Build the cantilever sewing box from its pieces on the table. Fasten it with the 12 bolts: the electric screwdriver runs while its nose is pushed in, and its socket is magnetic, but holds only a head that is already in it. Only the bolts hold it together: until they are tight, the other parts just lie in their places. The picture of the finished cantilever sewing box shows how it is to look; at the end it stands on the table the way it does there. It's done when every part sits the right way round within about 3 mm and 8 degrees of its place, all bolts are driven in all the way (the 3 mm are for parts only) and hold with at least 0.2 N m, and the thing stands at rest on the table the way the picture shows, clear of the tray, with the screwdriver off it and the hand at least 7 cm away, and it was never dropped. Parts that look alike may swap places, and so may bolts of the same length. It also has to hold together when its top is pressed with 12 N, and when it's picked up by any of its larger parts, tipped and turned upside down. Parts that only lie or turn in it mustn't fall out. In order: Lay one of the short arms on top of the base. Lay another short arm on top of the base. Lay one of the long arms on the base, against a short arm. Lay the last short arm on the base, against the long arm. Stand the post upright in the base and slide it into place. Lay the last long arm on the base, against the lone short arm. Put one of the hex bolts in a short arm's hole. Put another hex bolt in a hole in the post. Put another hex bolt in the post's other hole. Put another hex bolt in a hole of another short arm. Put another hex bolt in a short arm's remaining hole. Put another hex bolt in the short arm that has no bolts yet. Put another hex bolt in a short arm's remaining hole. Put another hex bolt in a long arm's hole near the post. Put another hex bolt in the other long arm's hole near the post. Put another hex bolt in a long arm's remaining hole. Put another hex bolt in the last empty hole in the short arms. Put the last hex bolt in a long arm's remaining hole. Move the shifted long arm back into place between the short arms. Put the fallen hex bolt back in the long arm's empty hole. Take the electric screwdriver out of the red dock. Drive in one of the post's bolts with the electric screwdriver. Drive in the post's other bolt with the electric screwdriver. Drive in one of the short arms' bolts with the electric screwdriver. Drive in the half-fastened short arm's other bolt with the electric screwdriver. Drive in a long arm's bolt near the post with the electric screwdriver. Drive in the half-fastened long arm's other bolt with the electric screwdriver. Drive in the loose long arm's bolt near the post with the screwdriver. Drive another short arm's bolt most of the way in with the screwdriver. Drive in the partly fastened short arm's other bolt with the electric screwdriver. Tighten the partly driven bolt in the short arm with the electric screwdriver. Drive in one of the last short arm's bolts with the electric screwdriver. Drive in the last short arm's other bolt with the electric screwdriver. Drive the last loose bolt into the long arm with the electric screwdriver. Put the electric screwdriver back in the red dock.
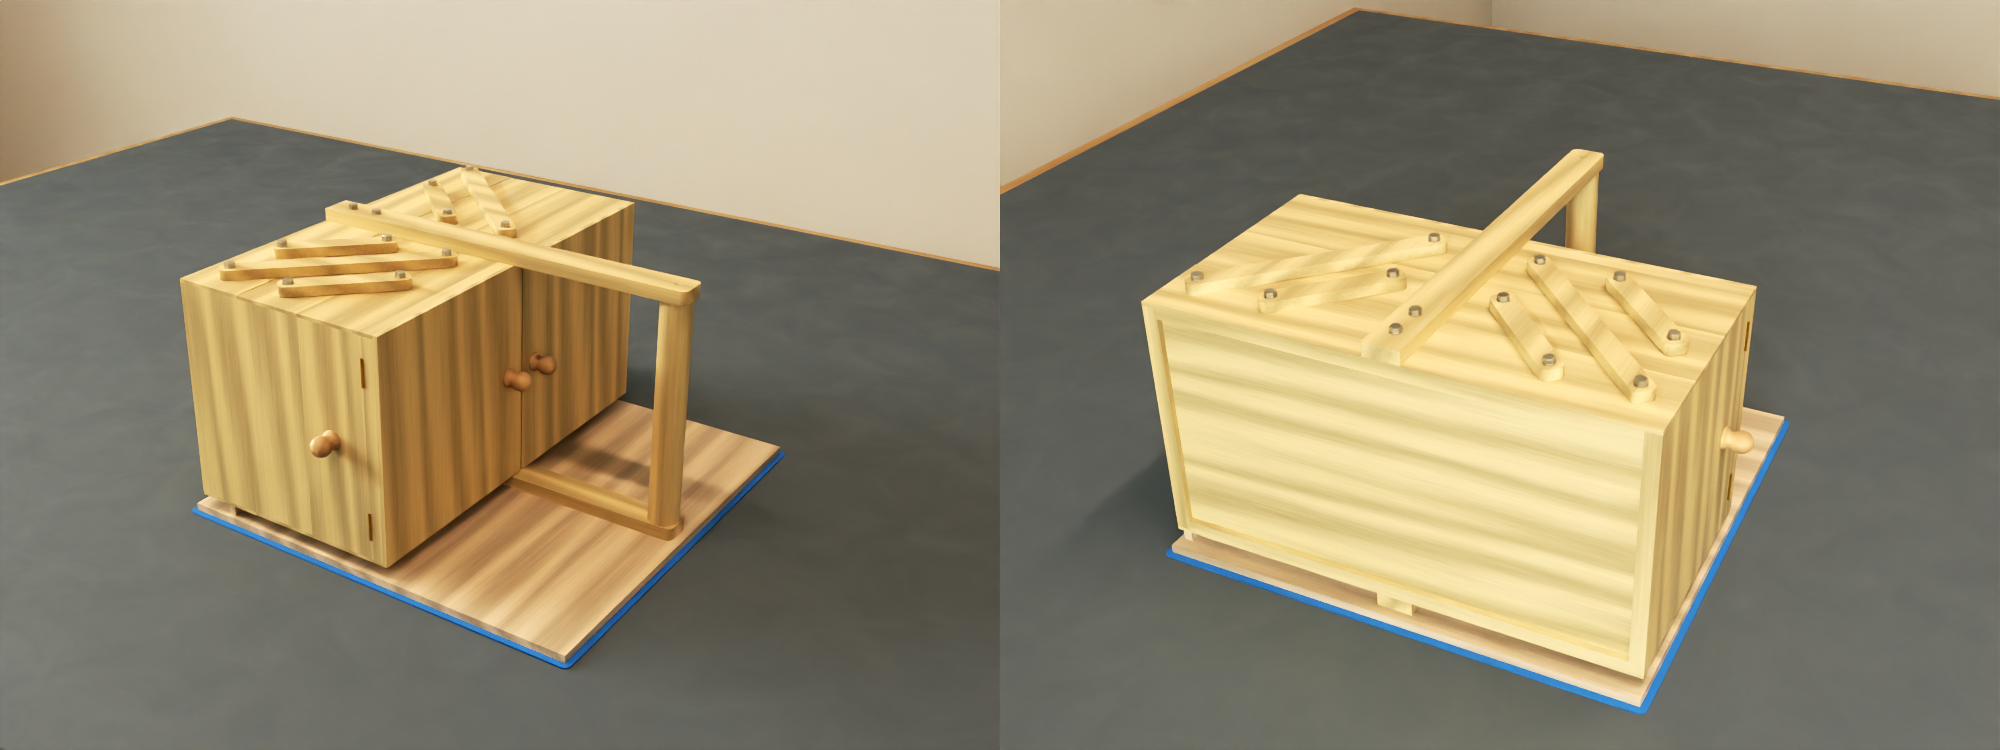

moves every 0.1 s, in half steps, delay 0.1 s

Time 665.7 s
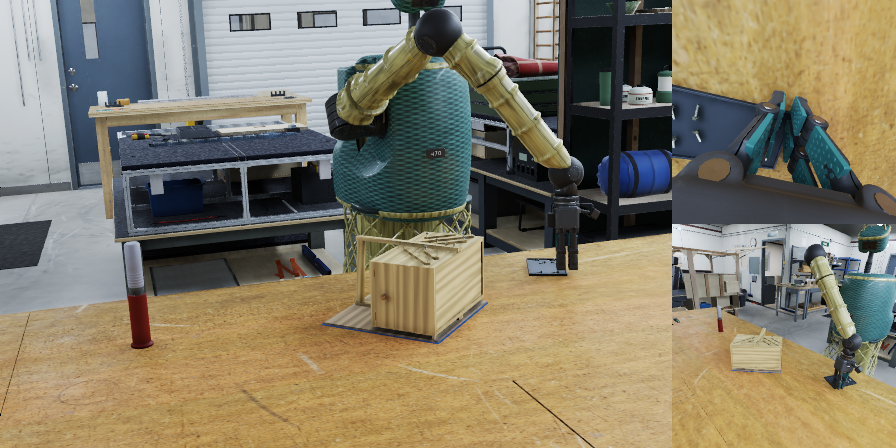C513 R644648754500599489482489402010e565500758

R500510502
R500506500
R500506500
R500500500
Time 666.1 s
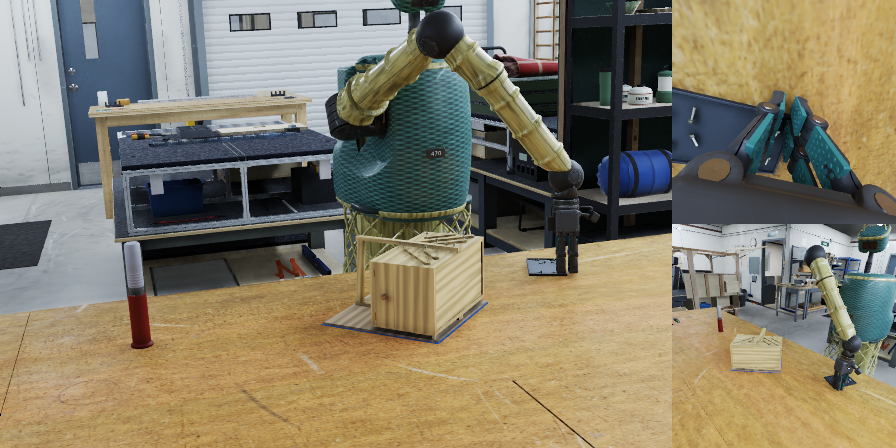C513 R644649754500599489483489402010e566501758

hold
hold
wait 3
R500500500500500500503
R500500500500500500503
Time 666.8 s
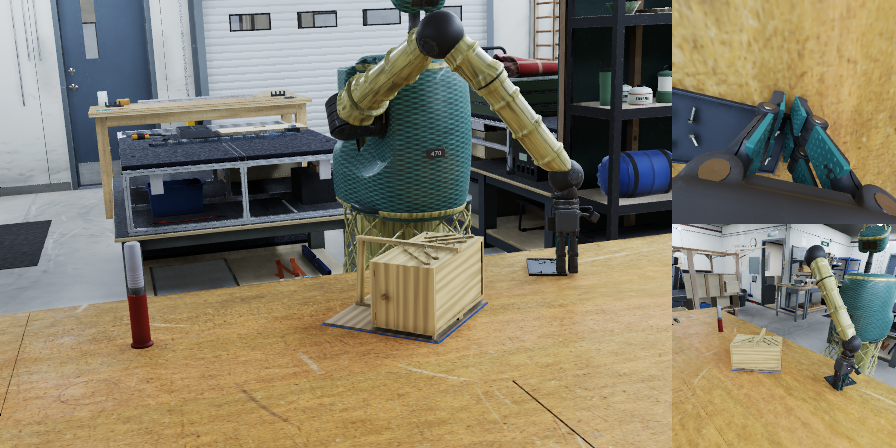C513 R644649754500599489483489402011e566501758

R500500500500500500495
hold
hold
R502500502
